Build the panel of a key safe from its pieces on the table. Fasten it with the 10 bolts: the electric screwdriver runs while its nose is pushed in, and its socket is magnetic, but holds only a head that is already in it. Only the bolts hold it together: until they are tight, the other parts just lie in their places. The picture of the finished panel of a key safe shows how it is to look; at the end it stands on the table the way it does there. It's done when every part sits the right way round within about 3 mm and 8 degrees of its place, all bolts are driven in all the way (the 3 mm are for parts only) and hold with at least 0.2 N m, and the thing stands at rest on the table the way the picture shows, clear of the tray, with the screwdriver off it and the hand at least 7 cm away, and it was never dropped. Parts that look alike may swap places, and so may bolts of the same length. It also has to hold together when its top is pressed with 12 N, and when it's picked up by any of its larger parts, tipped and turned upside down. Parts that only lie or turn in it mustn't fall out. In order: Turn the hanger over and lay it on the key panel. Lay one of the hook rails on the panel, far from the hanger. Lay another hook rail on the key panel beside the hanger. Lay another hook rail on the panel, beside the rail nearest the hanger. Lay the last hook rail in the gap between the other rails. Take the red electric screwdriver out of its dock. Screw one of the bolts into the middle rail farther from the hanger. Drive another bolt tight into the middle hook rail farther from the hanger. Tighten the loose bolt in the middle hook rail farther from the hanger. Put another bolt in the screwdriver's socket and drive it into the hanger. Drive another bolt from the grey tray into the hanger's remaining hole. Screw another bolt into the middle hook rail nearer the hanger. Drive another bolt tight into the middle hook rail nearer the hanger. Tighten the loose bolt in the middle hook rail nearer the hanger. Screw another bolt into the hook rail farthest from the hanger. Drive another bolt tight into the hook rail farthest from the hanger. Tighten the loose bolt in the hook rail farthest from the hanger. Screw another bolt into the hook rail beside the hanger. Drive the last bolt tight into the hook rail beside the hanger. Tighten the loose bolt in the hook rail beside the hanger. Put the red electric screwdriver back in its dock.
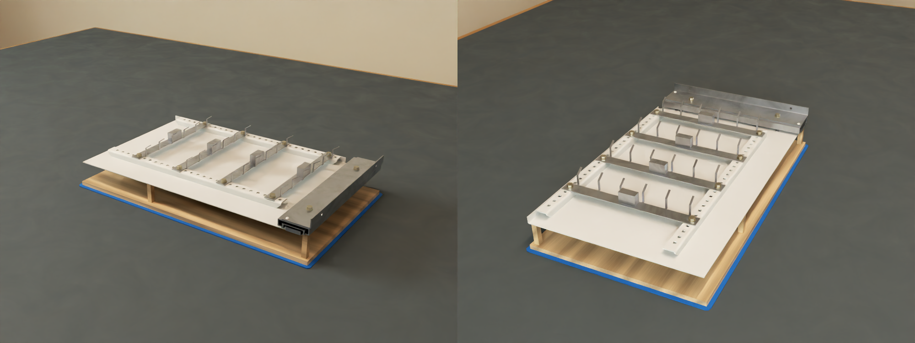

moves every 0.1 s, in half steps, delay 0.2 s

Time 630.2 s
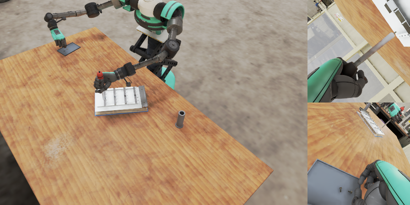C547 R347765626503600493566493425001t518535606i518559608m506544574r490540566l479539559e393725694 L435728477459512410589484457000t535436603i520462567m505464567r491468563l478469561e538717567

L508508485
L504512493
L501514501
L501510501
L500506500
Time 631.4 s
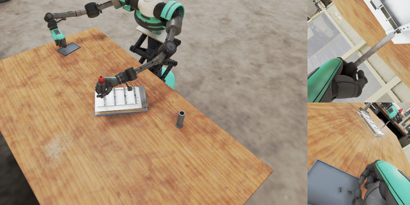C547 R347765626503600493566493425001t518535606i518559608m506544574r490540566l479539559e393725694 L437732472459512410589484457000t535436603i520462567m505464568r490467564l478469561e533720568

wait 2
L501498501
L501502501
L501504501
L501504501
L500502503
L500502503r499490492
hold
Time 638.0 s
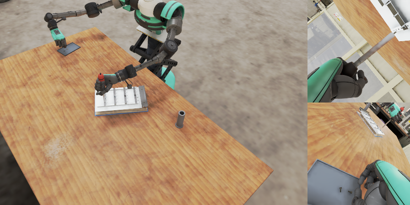C547 R347765626503600493566493425001t518535606i518559608m506544574r490540566l479539559e393725694 L437728473459512410589483457000t535436603i520462567m505464568r491467564l478469561e534718567

L501508501l501491488
hold
L501500501r499490493
hold
hold
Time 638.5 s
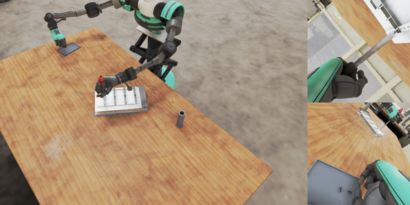C547 R347765626503600493566493425001t518535606i518559608m506544574r490540566l479539559e393725694 L437731472459512410589483458000t535436603i520462567m505464568r491468562l478469561e533719568

Li501492489
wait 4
Ll500492487
L500500500
L500502500
L499506501
L500504503
L500504503r498490495
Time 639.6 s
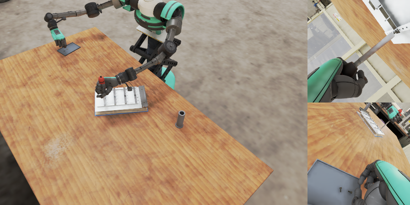C547 R347765626503600493566493425001t518535606i518559608m506544574r490540566l479539559e393725694 L437732472459512409589483458000t535436603i520462567m505464568r491468562l478469561e533720568

L501502501
hold
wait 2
Lr499490494
hold
hold
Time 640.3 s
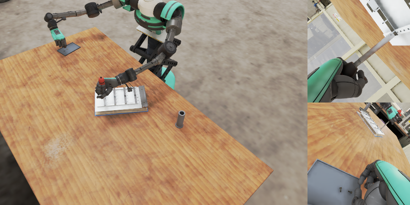C547 R347765626503600493566493425001t518535606i518559608m506544574r490540566l479539559e393725694 L437733472459512410589483458000t535436603i520462567m505464568r491467564l478469561e533720568

L499498499r499490493
hold
L499500499
L499500499
L497500497
L497498497r499490492
L502498496
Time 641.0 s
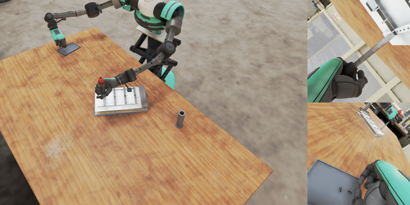C547 R347765626503600493566493425001t518535606i518559608m506544574r490540566l479539559e393725694 L436734472459512410589483458000t535436603i520462567m505464568r491467564l478469561e531720569

L504498499
L507498502
L507498504
L503498506
L500498506
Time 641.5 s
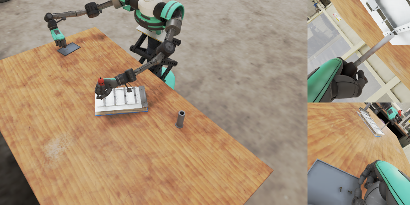C547 R347765626503600493566493425001t518535606i518559608m506544574r490540566l479539559e393725694 L437734471459512410589484458000t535436603i520462567m505464568r491468562l478469561e531720569

L497498506r499490494
L497498503
L496498501
L496498498m500490491
L499498496
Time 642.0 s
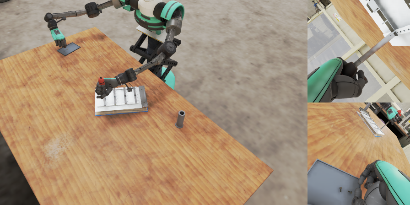C547 R347765626503600493566493425001t518535606i518559608m506544574r490540566l479539559e393725694 L437734472459512409589483458000t535436603i520462567m505464568r491468562l478469561e532721569

L502498496
L504500496
L504498499
L504498502
L506498503
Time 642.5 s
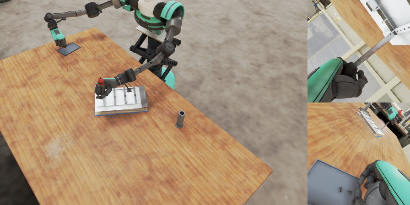C547 R347765626503600493566493425001t518535606i518559608m506544574r490540566l479539559e393725694 L436734471459512410589483458000t535436603i520462567m506464567r491468562l478469561e531720569

L504498504r498489495
L501498504m500490492
L497498503
L496498501
hold
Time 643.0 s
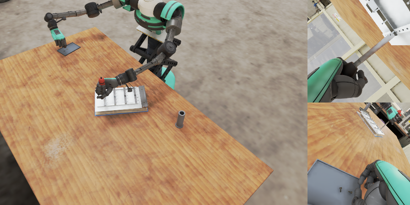C547 R347765626503600493566493425001t518535606i518559608m506544574r490540566l479539559e393725694 L437734472459512410589483458000t535436603i520462567m506464567r491468563l478469561e532721569

L499498499r499490493
hold
L501498499
hold
hold
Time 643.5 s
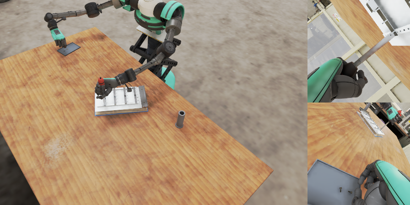C547 R347765626503600493566493425001t518535606i518559608m506544574r490540566l479539559e393725694 L436734472459512410589483457000t535436603i520462567m506464567r491467564l478469561e531720569

Lr499490492
L501498501
Li500492489
Ll500492488
Lr499490493
hold
